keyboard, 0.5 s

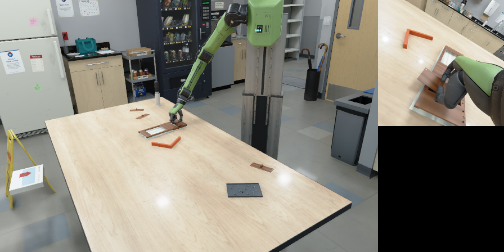R -113 752 1790, 5 99 -14, -81 -4 -59, 4, tips 18 33 106, 19 60 107, 6 45 63, -10 43 56. Base. Camera 778, -2 40 92, 100 4 0

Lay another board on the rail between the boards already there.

> d1 r10 k1 l1 x4
